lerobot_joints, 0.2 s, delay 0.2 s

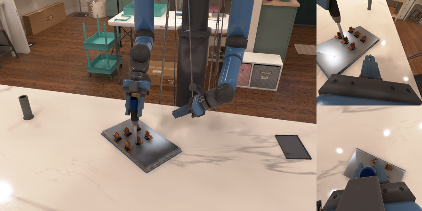R joints -13 -3 107 -7 -72 14, 522 -135 173, 53 1 -85, 0 -100 -2, 35. L joints -5 -6 84 58 -80 81, 379 3 99, -1 -84 -55, -100 2 -1, 3. Torso joints 785. Camera 1369 166 747, -83 -20 -52, -24 97 0
{"right_j1.pos": -13.3, "right_j2.pos": -3.2, "right_j3.pos": 106.6, "right_j4.pos": -6.6, "right_j5.pos": -72.3, "right_j6.pos": 13.8, "right_grip.pos": 37, "left_j1.pos": -5.1, "left_j2.pos": -5.7, "left_j3.pos": 83.6, "left_j4.pos": 57.8, "left_j5.pos": -80.0, "left_j6.pos": 81.3, "left_grip.pos": 3, "t1.pos": 785.1}

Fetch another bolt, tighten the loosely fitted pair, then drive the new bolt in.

{"right_j1.pos": -13.3, "right_j2.pos": -3.2, "right_j3.pos": 105.8, "right_j4.pos": -6.6, "right_j5.pos": -71.9, "right_j6.pos": 13.8, "right_grip.pos": 0, "left_j1.pos": -5.8, "left_j2.pos": -5.9, "left_j3.pos": 83.3, "left_j4.pos": 59.0, "left_j5.pos": -78.7, "left_j6.pos": 82.4, "left_grip.pos": 6, "t1.pos": 784.8}
